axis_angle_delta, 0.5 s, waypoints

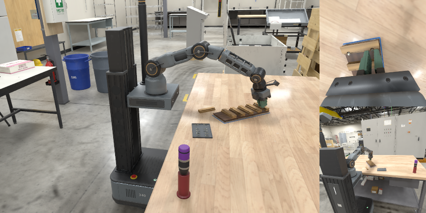R 709 -63 55, 26 20 -94, 59 -81 0, 11. Base. Camera 471 -1516 616, -23 89 -38, 97 24 -3

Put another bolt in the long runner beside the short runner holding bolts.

position: -5.0 -4.7 3.1; rotation: -0.34 0.84 -0.42 6.6; gripper: 1.6
base: 0.0 0.0 0.0
